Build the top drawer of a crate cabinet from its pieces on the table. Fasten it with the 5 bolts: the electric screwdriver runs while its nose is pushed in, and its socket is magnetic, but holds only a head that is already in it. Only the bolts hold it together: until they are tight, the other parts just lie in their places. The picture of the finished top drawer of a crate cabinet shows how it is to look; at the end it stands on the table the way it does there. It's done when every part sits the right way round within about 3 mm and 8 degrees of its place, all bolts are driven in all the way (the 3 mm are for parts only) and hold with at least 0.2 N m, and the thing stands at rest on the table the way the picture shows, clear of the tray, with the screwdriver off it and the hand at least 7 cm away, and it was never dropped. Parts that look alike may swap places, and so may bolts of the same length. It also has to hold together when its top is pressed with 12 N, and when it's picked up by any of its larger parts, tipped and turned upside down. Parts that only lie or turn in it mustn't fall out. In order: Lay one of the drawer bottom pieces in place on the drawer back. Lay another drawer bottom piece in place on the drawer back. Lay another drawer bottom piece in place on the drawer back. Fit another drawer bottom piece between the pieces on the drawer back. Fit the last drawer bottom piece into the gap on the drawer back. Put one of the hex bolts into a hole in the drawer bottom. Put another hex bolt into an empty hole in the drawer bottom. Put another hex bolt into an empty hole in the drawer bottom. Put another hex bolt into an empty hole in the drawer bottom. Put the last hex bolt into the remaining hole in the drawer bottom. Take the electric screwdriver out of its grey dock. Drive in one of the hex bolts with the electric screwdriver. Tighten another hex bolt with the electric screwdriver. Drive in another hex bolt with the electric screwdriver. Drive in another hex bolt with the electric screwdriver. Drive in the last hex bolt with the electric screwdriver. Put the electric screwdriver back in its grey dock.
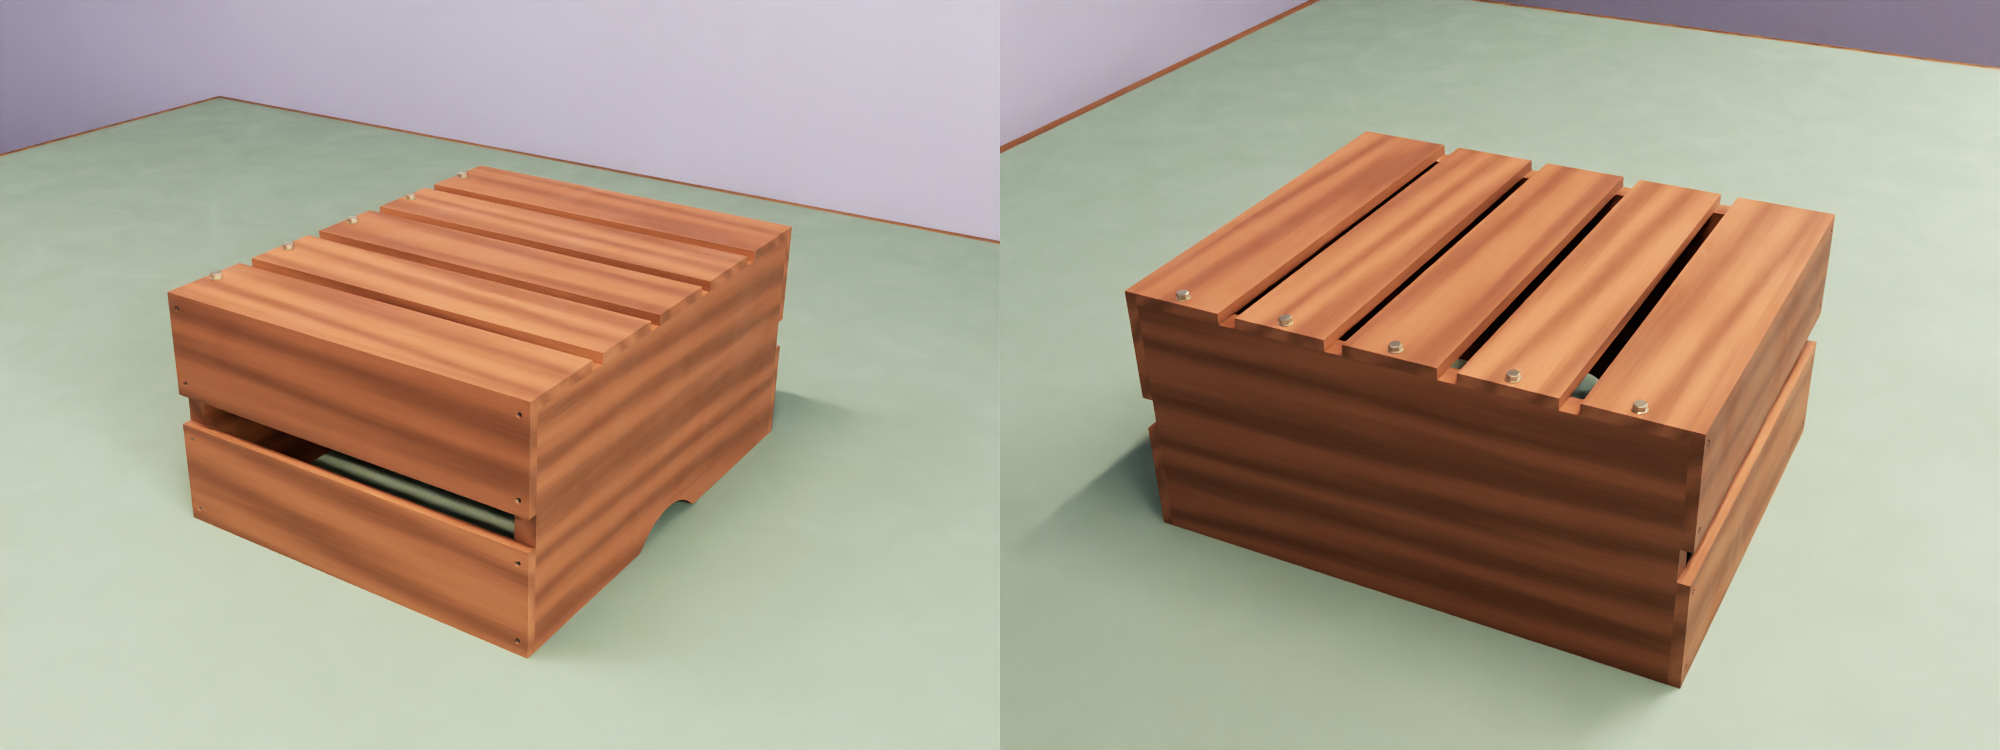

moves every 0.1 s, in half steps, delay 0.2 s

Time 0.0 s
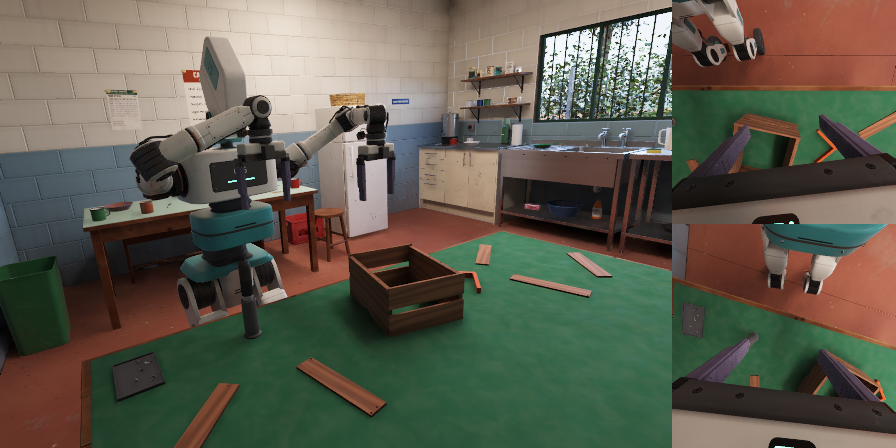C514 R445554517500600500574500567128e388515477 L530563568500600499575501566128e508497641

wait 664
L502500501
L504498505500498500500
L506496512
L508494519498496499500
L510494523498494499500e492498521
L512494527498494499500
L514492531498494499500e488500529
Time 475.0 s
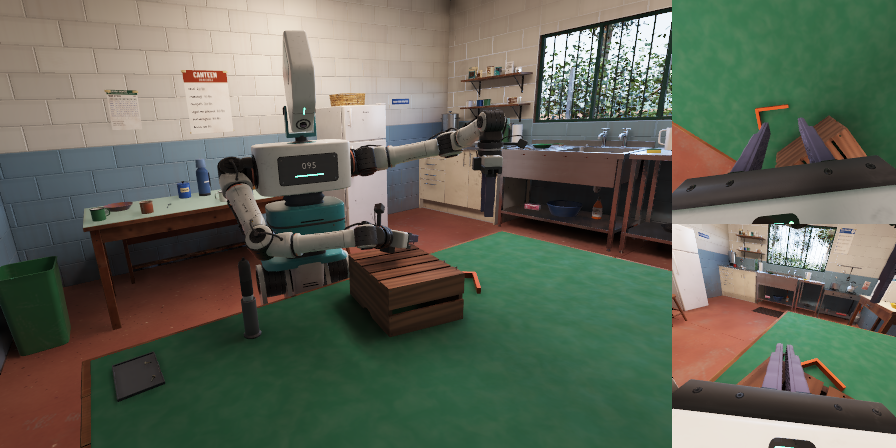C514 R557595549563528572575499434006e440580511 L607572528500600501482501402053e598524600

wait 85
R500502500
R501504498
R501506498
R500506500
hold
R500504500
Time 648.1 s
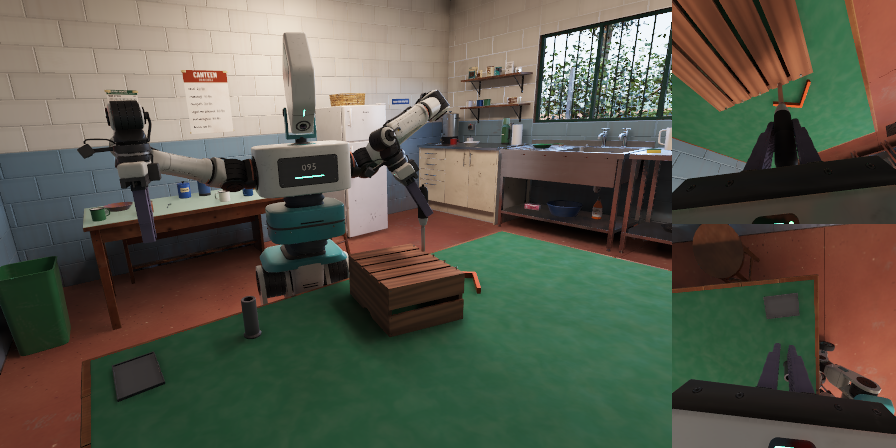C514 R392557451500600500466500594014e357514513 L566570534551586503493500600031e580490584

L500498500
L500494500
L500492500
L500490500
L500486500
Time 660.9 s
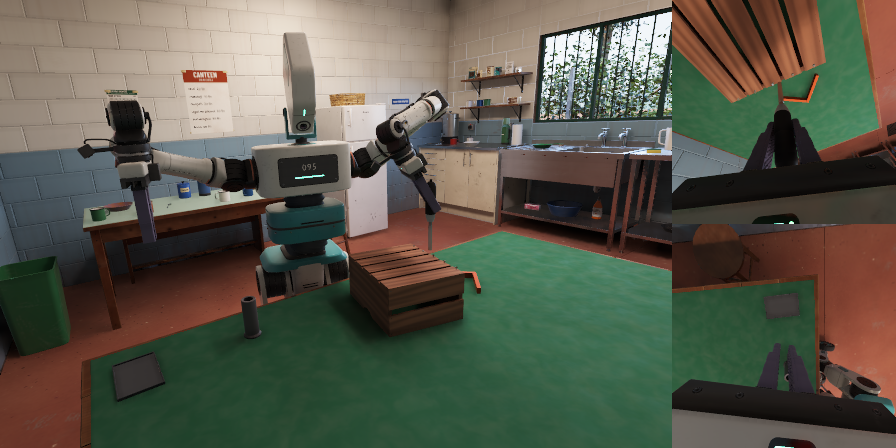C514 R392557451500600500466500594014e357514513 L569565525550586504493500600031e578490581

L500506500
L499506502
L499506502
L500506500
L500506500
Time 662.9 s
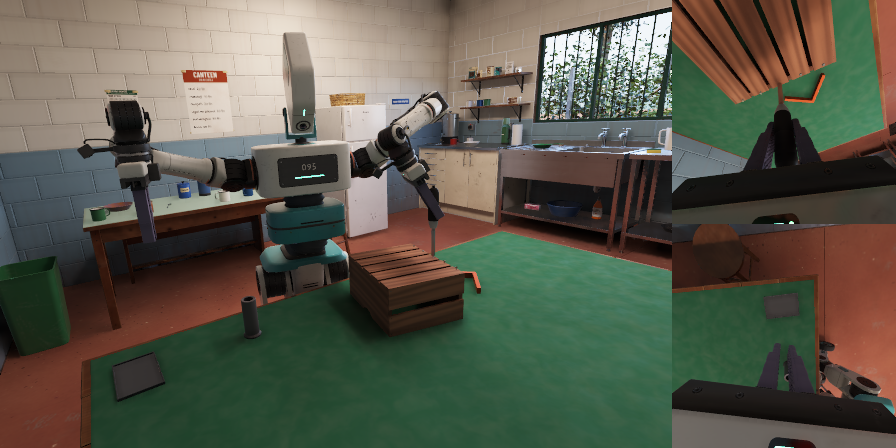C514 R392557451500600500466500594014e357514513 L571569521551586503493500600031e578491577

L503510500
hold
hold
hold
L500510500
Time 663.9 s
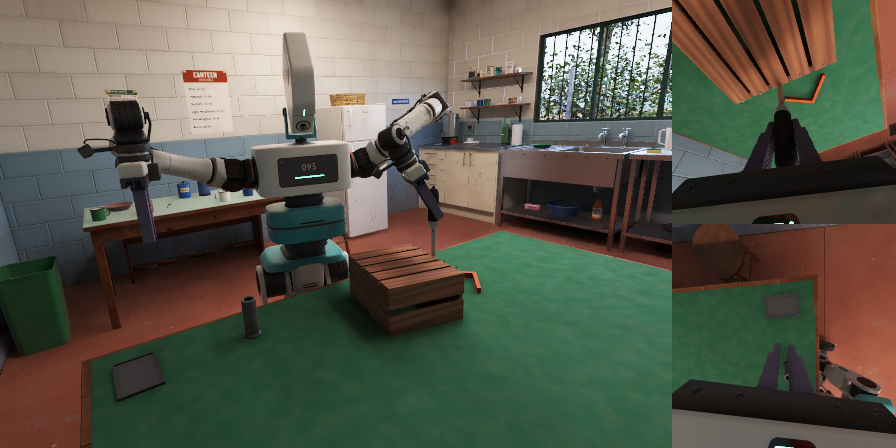C514 R392557451500600500466500594014e357514513 L571569521551586503493500600031e578492577

hold
hold
hold
hold
hold
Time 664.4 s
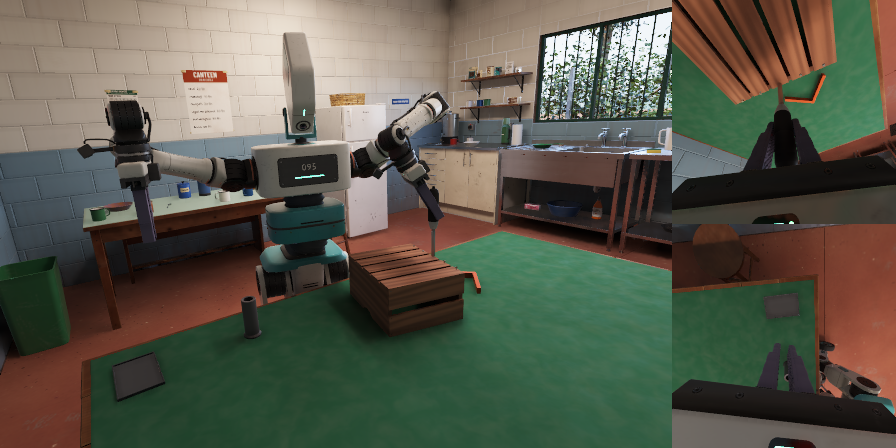C514 R392557451500600500466500594014e357514513 L571569521551586503493500600031e578492578

hold
L500510500
hold
hold
hold
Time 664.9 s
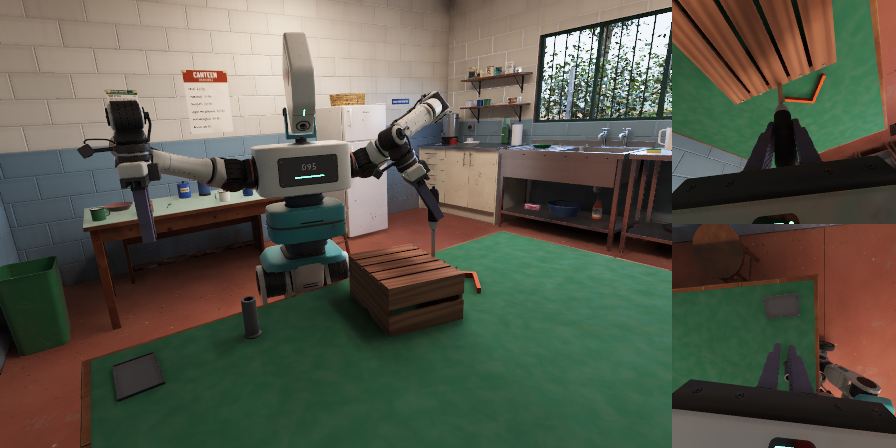C514 R392557451500600500466500594014e357514513 L571569521551586503493500600031e578492578

hold
hold
L502510501
hold
hold
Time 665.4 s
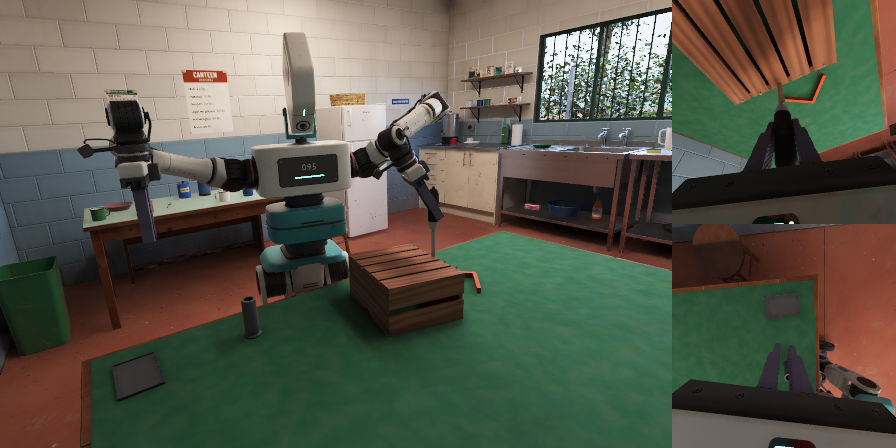C514 R392557451500600500466500594014e357514513 L571569521551586503493500600031e578492577

hold
L500510500
hold
hold
hold
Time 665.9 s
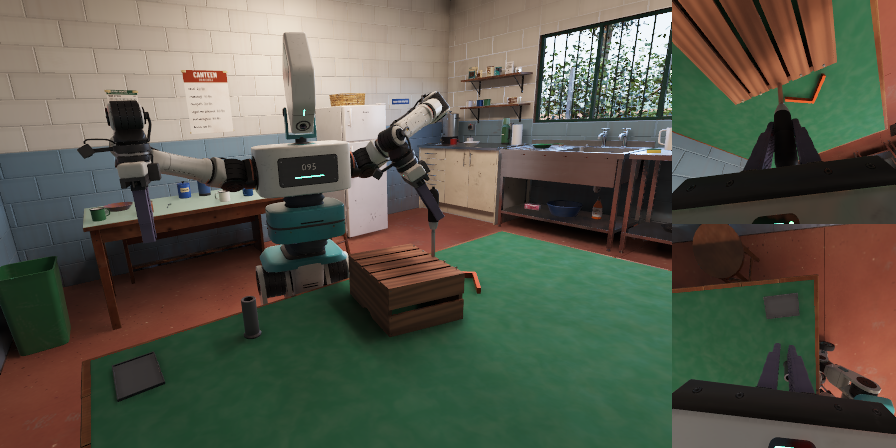C514 R392557451500600500466500594014e357514513 L571570521551586503493501600031e578492578

L501510498
hold
hold
hold
hold
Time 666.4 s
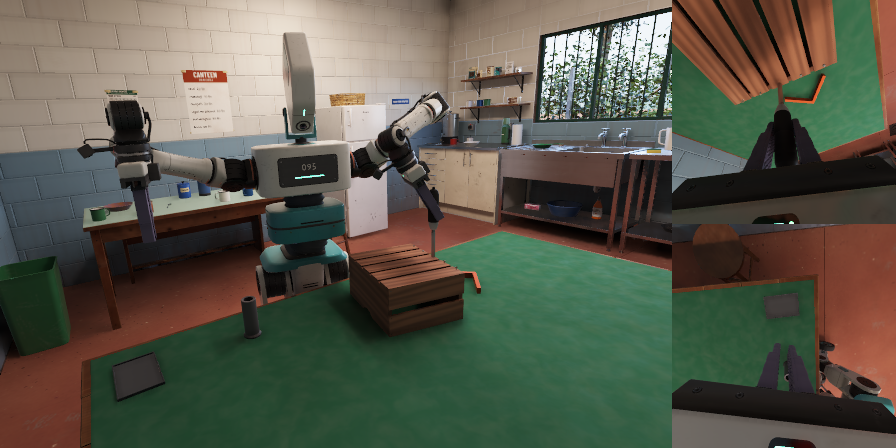C514 R392557451500600500466500594014e357514513 L571570521551586503493500600031e578492577

hold
L500510500
hold
hold
hold
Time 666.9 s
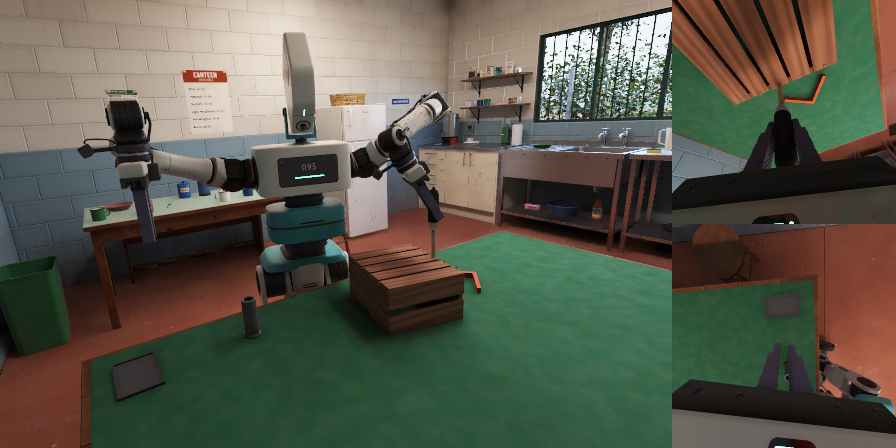C514 R392557451500600500466500594014e357514513 L571570521551586503493500600031e578492577

hold
hold
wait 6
L500506500
L500498500
L500494500
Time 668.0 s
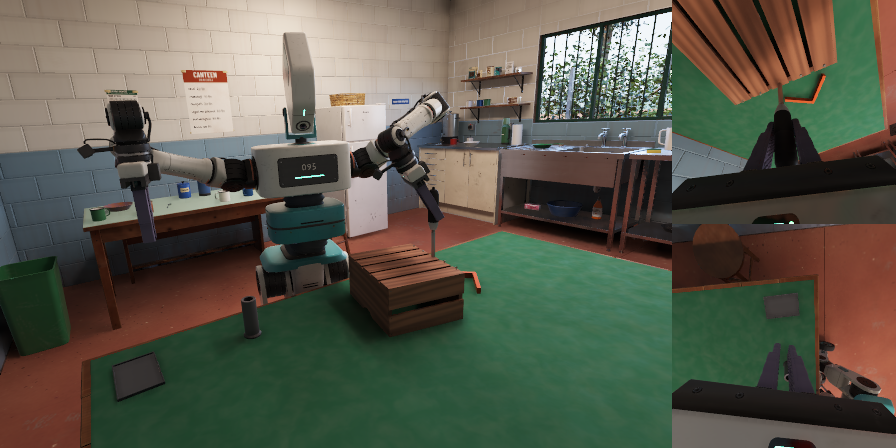C514 R392557451500600500466500594014e357514513 L571570521551586503493500600031e578492577

L500492500
L500490500
L500486500
hold
hold
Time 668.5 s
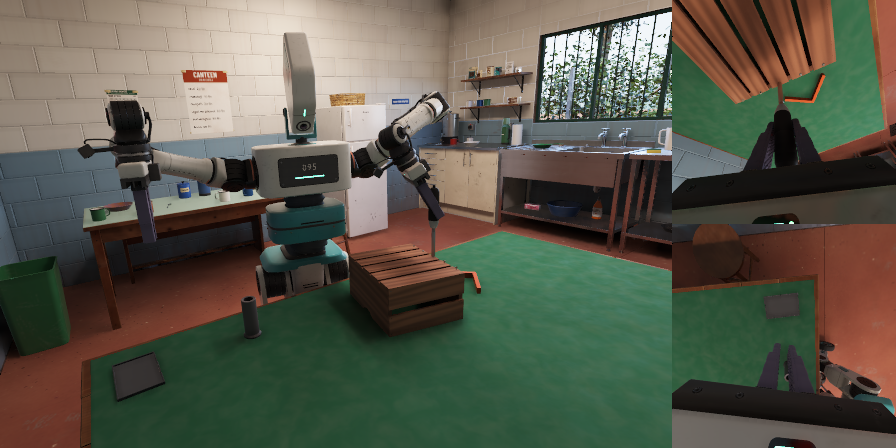C514 R392557451500600500466500594014e357514513 L571568521550586503493500600031e578492578

hold
hold
hold
hold
L500498500
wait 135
L501496496
L503490490e494492498
L507486478
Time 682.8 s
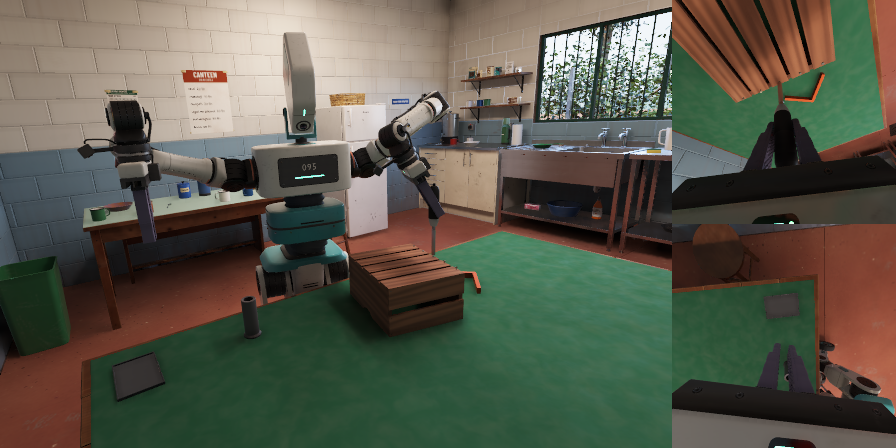C514 R392557451500600500466500594014e357514513 L571567521551586503493500600031e578491578

L513488462
L516492452
L518496449
L516498459
L508502479
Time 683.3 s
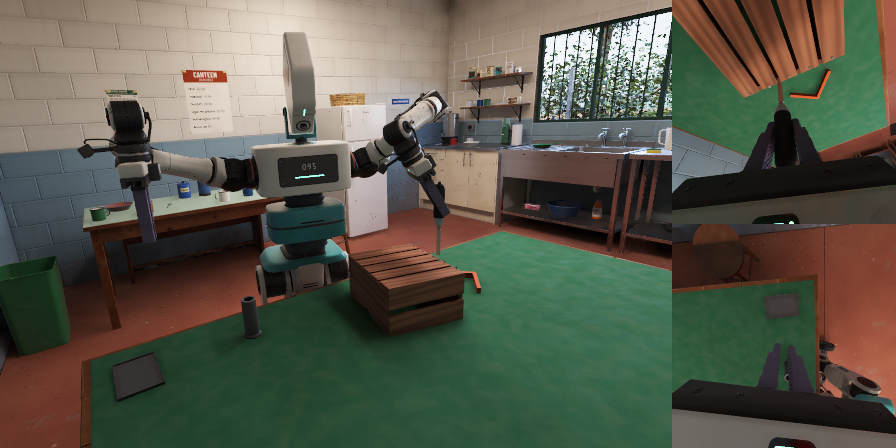C514 R392557451500600500466500594014e357514513 L573565515550586504493500600031e576491574

L502504494
L499506502
L499506502
L500506500
L500506500
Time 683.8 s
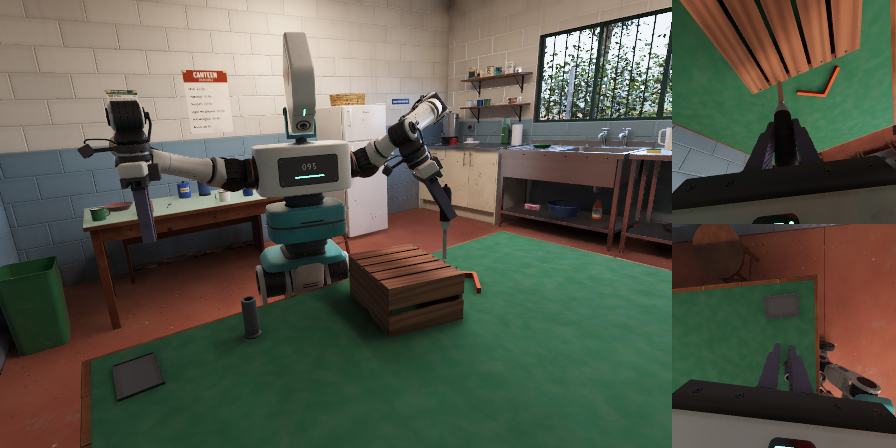C514 R392557451500600500466500594014e357514513 L576566508551586503493500600031e575493571

L500506500
L498506499
L498510499
L498514499e497500500
L500516497
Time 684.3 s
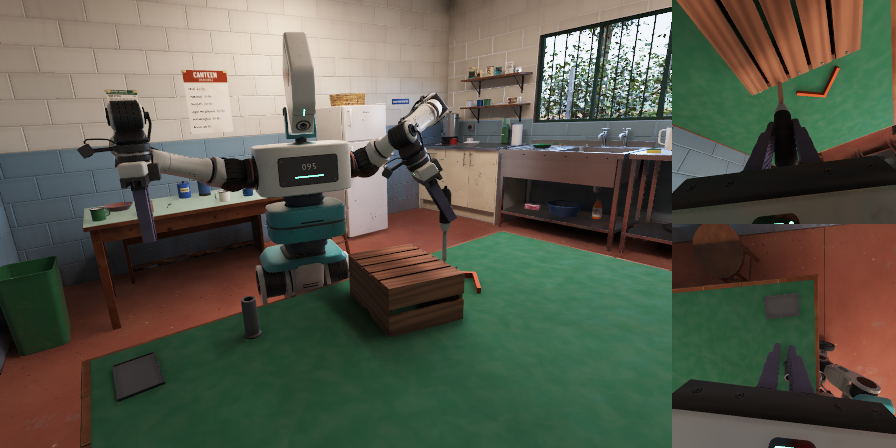C514 R392557451500600500466500594014e357514513 L576567508551586504493500600031e575493570

L500514497
hold
hold
L501514498
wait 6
L501516498
hold
hold
hold
hold
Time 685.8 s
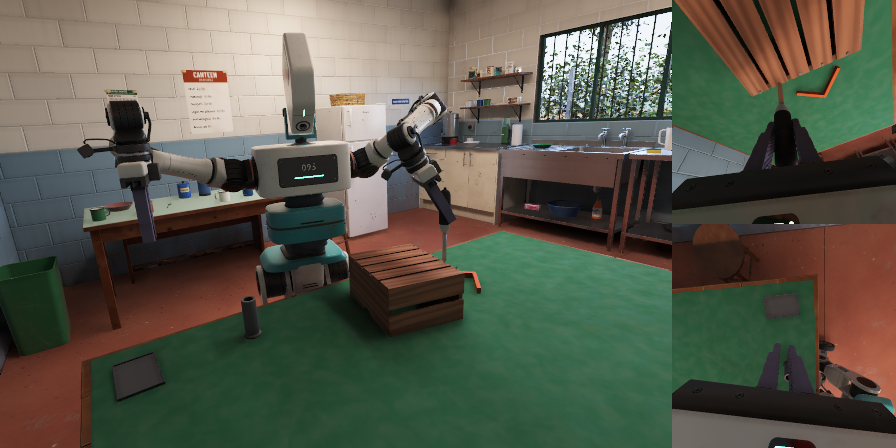C514 R391557451500600500466501594014e357514513 L575568508552586504493500600031e574493570

hold
hold
hold
hold
hold
L501518498
hold
hold
hold
hold
hold
hold
L501520498
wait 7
L501522498
Le517518500
hold
Le516518502
hold
hold
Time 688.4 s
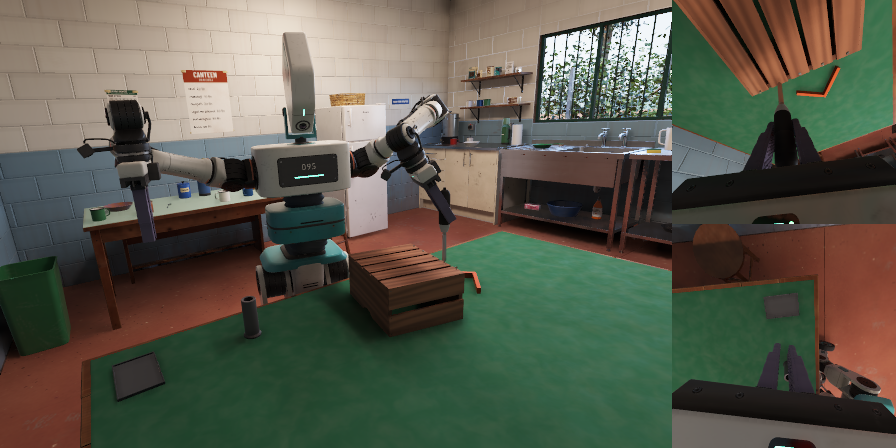C514 R391557451500600500466501594014e357514513 L575568508552585504493500600031e575494569

hold
hold
hold
L501524498
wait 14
L502522497
L502518497
L501512498
L501504498
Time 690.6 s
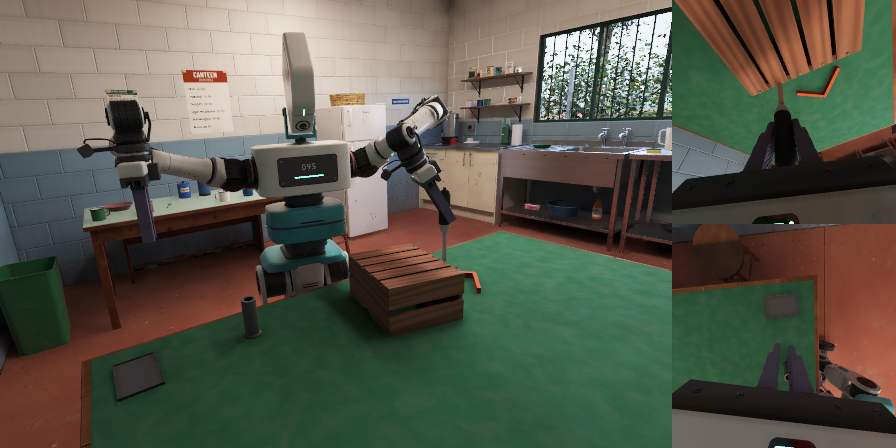C514 R391557451500600500466501594014e357514513 L575568508552585504493500600031e576495569

L501494498
L501488498
L501486498
L500484500
L499488502
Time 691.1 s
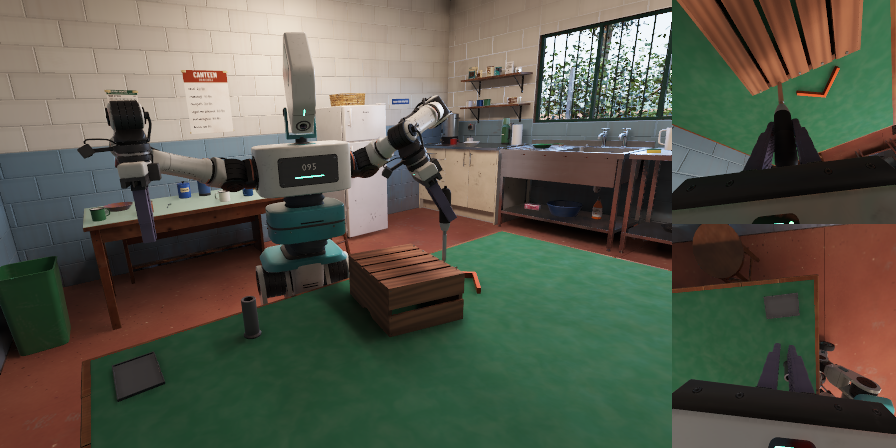C514 R392557451500600500466500594014e357514513 L576567508551586503493500600031e576495570

hold
hold
hold
hold
hold
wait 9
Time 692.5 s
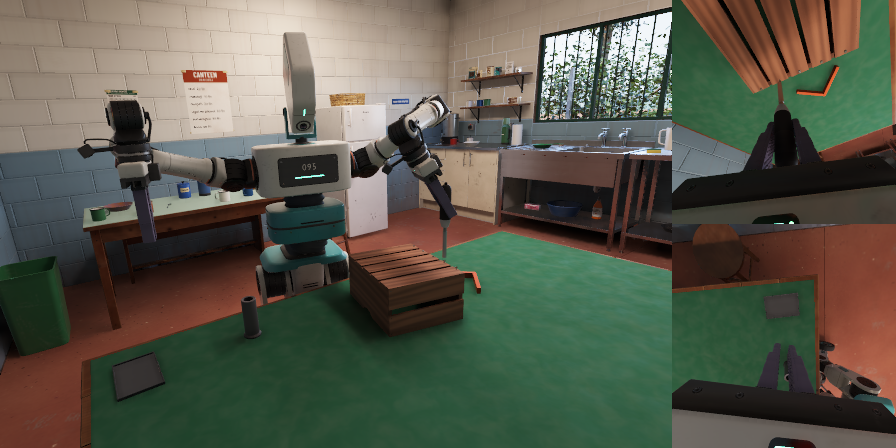C514 R392557451500600500466500594014e357514513 L576565508551586503493500600031e576494571

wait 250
L500502503
L500506503
L500508503
L499508502
L500506500
L500504500
L500504500
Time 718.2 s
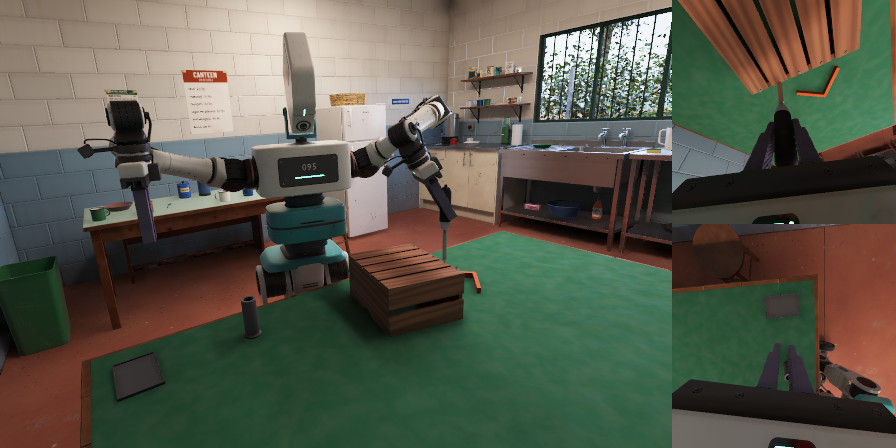C514 R392557451500600500466500594014e357514513 L576567508551586503493500600031e577495571

L500504500
L500504500
hold
L498504499
hold
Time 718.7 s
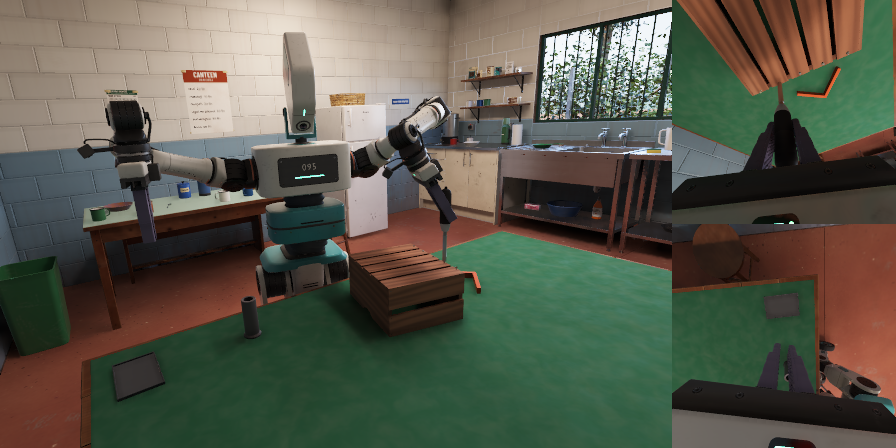C514 R392557451500600500466500594014e357514513 L576568508550586503493501600031e577496570

L498506499
L500510500
L500512500
L500512500
hold
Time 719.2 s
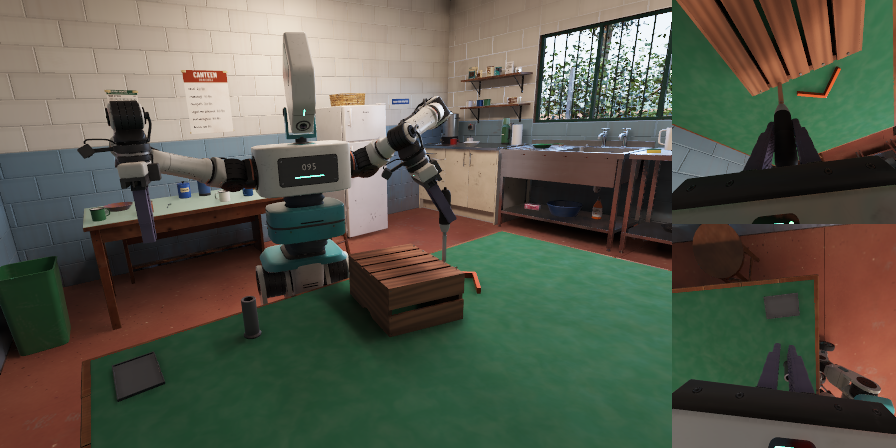C514 R392557451500600500466500594014e357514513 L575568508551586503493500600031e577496570

hold
hold
hold
hold
L500510500
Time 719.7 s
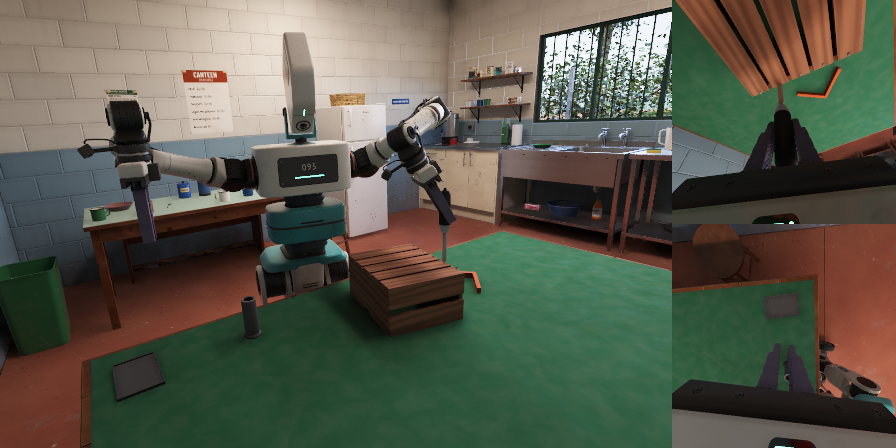C514 R392557451500600500466500594014e357514513 L575569508551586503493500600031e577496570

hold
hold
hold
hold
hold
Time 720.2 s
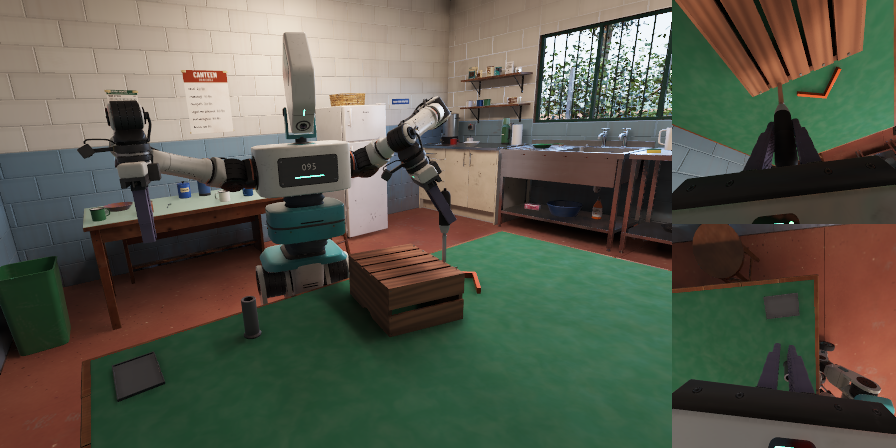C514 R392557451500600500466500594014e357514513 L575569508551586503493500600031e577496569

L501510498
hold
hold
hold
hold
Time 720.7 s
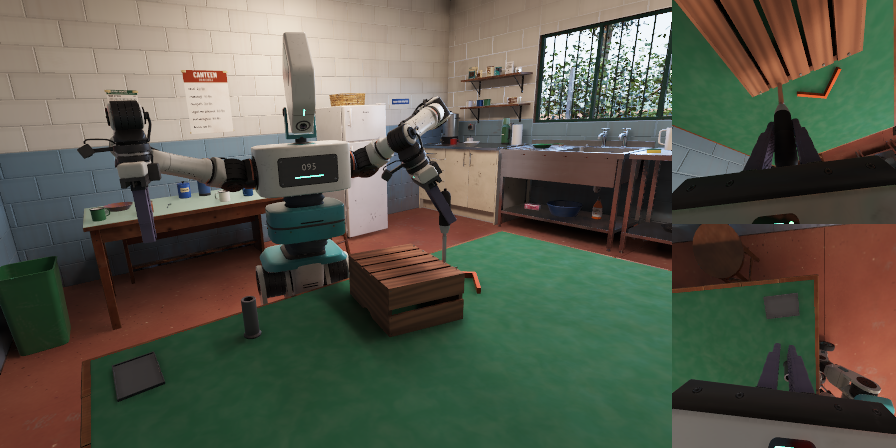C514 R392557451500600500466500594014e357514513 L575569508551586503493500600031e577496569

L500510500
hold
hold
hold
L500510500
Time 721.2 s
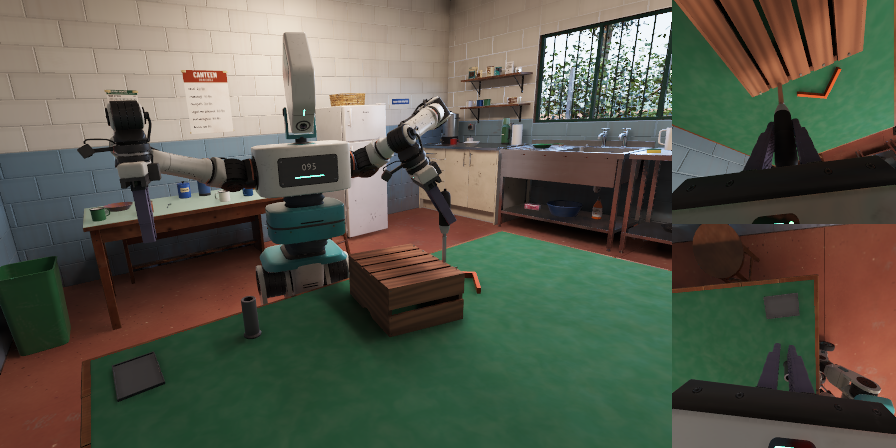C514 R392557451500600500466500594014e357514513 L575569508551586503493500600031e577496569

hold
hold
hold
hold
hold
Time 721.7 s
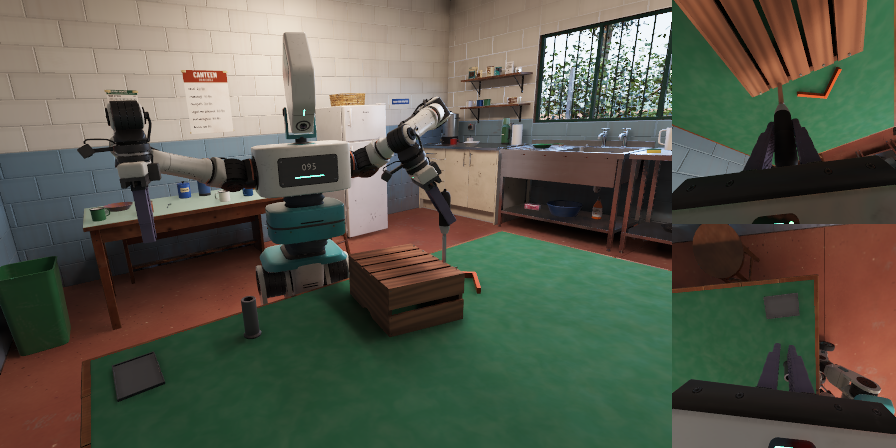C514 R392557451500600500466500594014e357514513 L575569508551586503493500600031e577496569

hold
L501510498
hold
hold
L500510500
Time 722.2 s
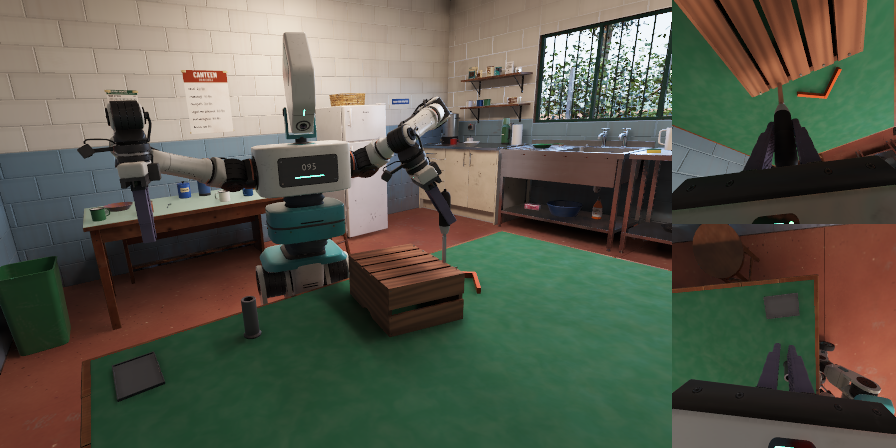C514 R392557451500600500466500594014e357514513 L575569508551586503493500600031e577496569

hold
hold
hold
hold
hold
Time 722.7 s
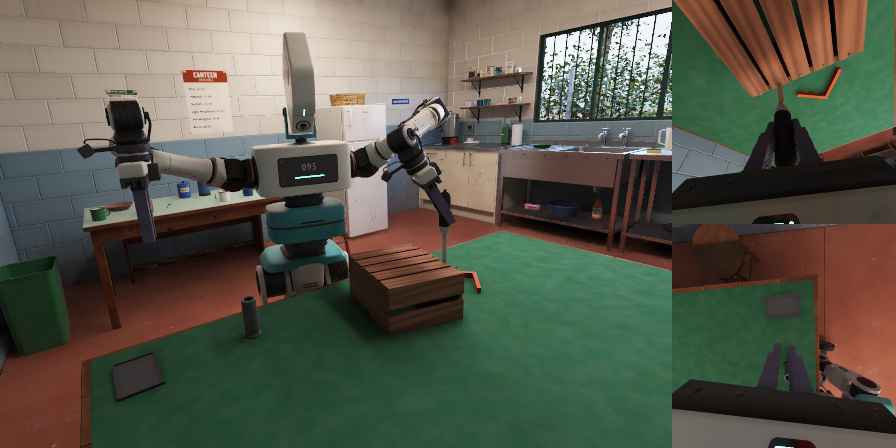C514 R392557451500600500466500594014e357514513 L575570508551586503493500600031e577496569

hold
hold
hold
L500510500
hold
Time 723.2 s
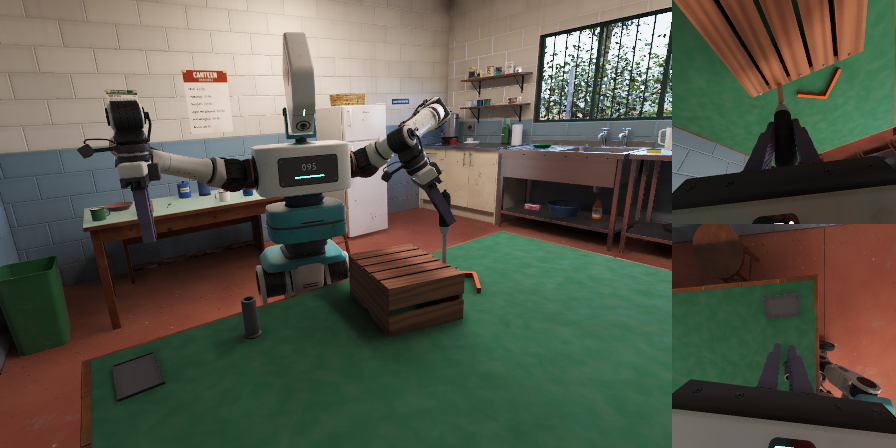C514 R392557451500600500466500594014e357514513 L575570508551586503493500600031e577496569

hold
hold
hold
hold
hold
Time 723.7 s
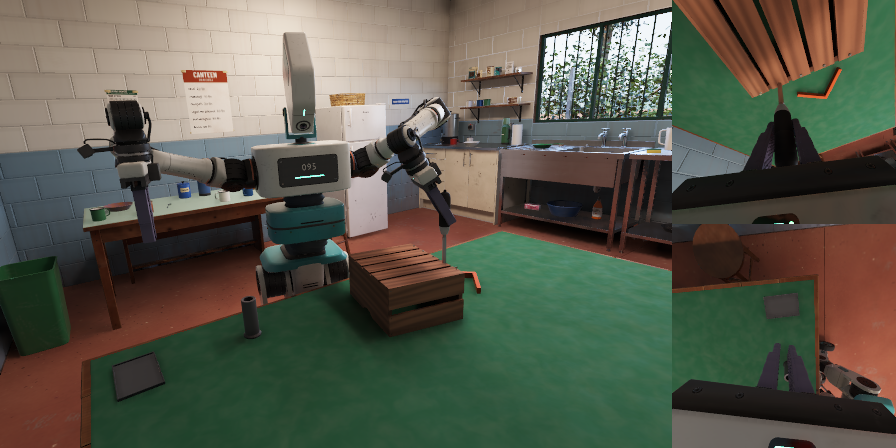C514 R392557451500600500466500594014e357514513 L575570508551586503493500600031e577496569

hold
hold
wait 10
L501504498
L500498500
L500494500
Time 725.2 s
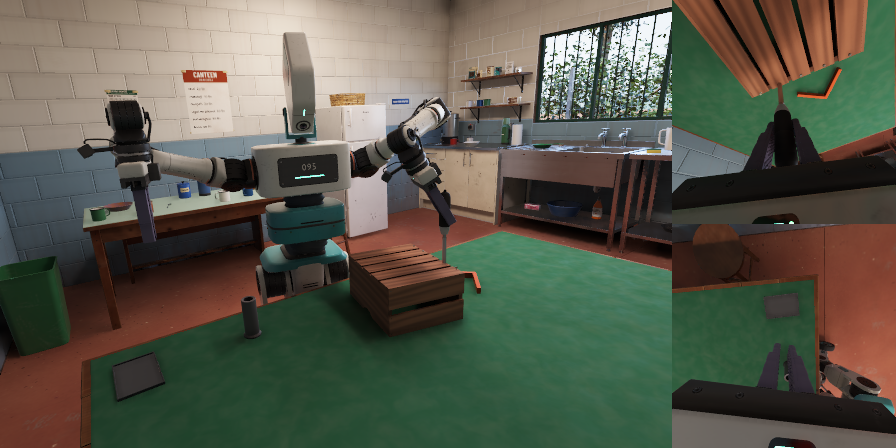C514 R392557451500600500466500594014e357514513 L575570508551586503493500600031e577497569

L500492500
L500488500
L500484500
hold
hold
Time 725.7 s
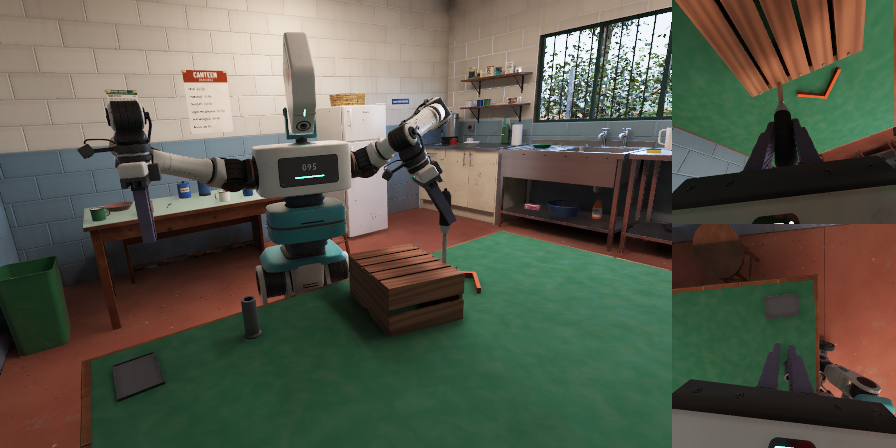C514 R392557451500600500466500594014e357514513 L576568508550586503493500600031e577496570

hold
hold
hold
hold
hold
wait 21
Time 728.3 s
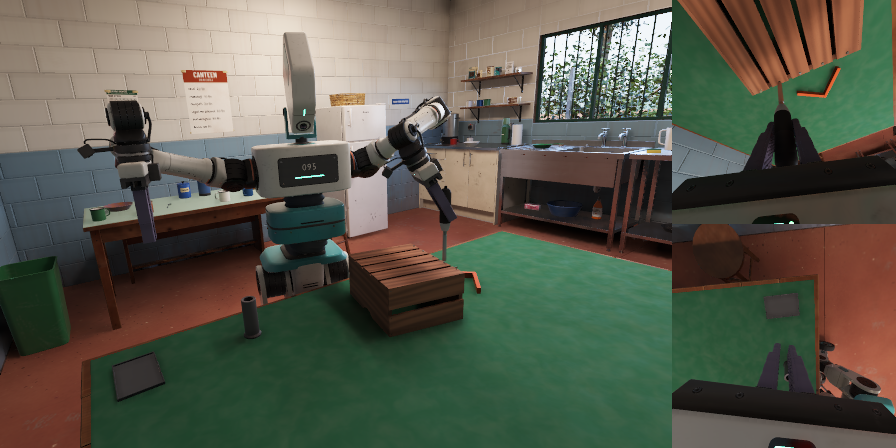C514 R392557451500600500466500594014e357514513 L576567508551586503493500600031e577496570

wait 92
L498496499
L502492494e493492500
L505486486
L510486470
L516490455
L521496448
L519498452
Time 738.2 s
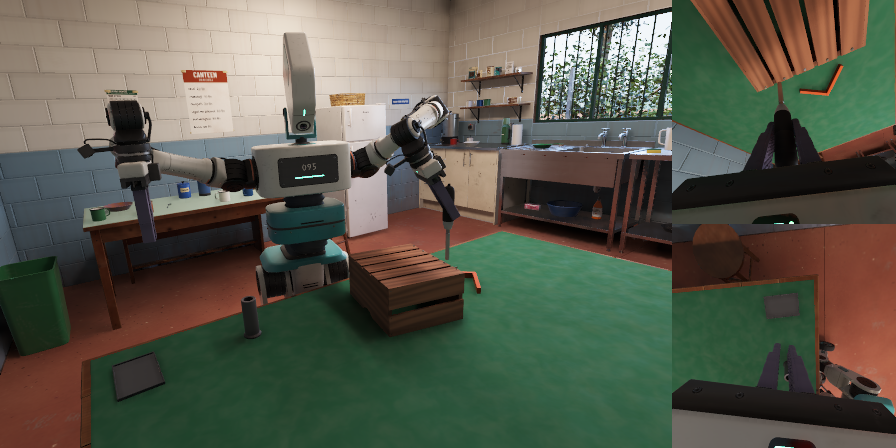C514 R392557451500600500466500594014e357514513 L577565503550586503493500600031e575495568

L511500468
L504502488
L500506500
L499506502
L500506500
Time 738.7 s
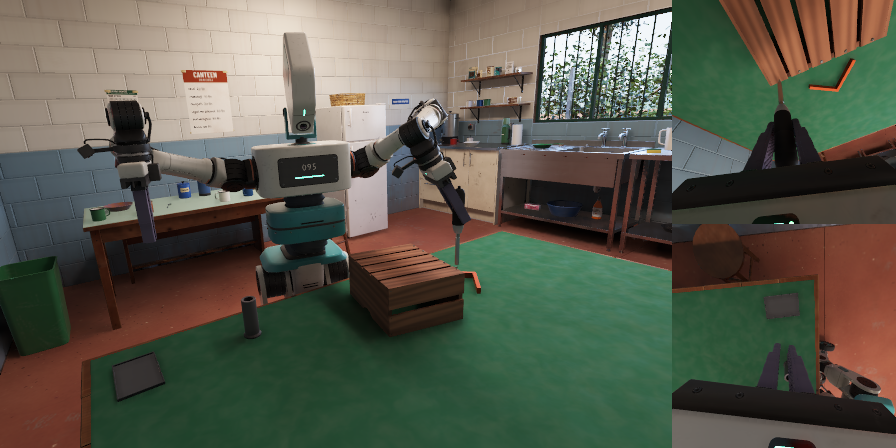C514 R392557451500600500466500594014e357514513 L581565495551586503493500600031e572498562

L500506500
L499504502
L499504502
L500504500
L500504500
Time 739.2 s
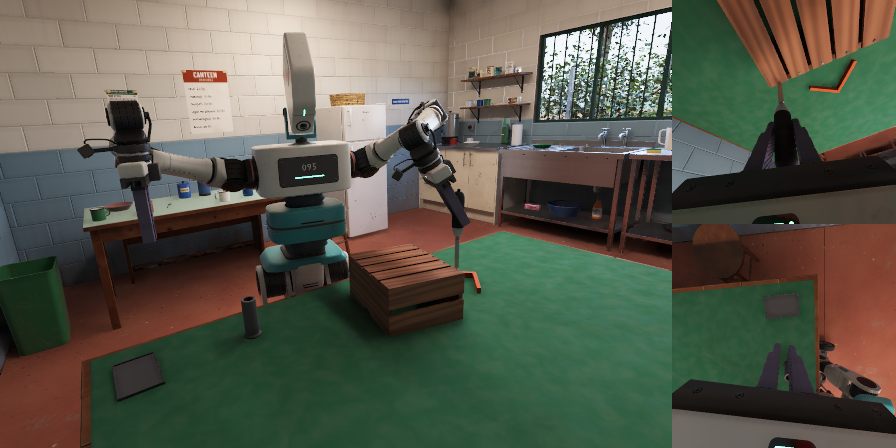C514 R392557451500600500466500594014e357514513 L581567495551586503493500600031e573498562

L498506499
hold
L498508499
L500510497
L500512497
L498514499
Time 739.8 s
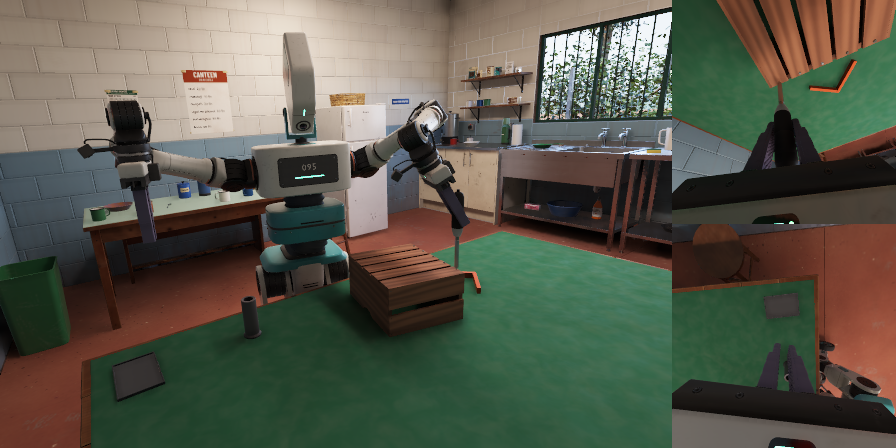C514 R392557451500600500466500594014e357514513 L580567495551586503493500600031e572499561

L498514499
hold
hold
hold
hold
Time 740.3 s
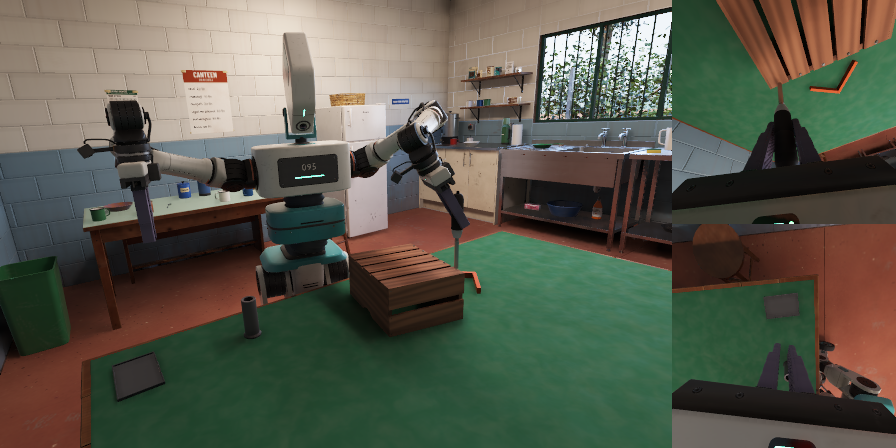C514 R392557451500600500466500594014e357514513 L580568494551586503493500600031e572499561

hold
Le500496503
L500510500
hold
hold
